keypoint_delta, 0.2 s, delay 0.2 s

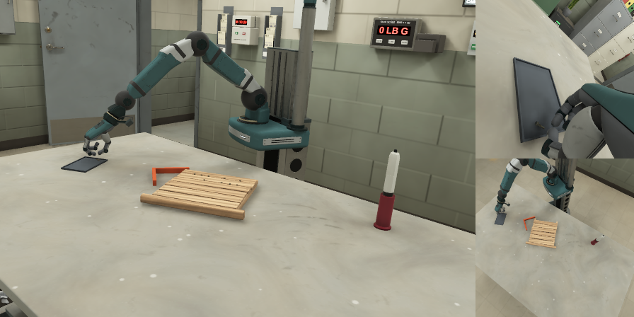R -507 484 1516, -3 100 6, -87 0 -50, 0, tips 17 36 106, 19 57 108, 6 43 74. Base. Camera 501, 2 29 96, 100 -6 0

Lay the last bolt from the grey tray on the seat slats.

R507516487499501499499501498t500500500i500500500m500500500 B500500500
